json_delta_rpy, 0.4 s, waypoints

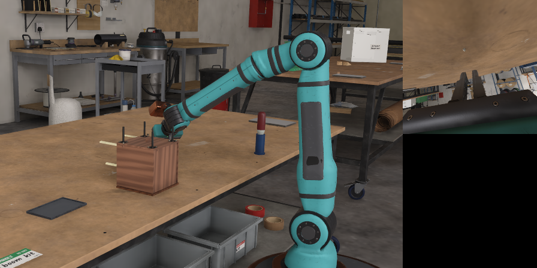R 732 -30 70, 66 -48 -57, 59 81 1, 12. Base. Camera -509 1653 555, 52 -83 -21, -84 -54 3

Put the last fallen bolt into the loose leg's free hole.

{"arm": {"position": {"x": 1.1, "y": -2.2, "z": -56.7}, "rotation": {"roll": -0.1, "pitch": 0.1, "yaw": -0.5}}, "base": {"forward": 0.0, "left": -0.1, "turn_left": 0.0}}
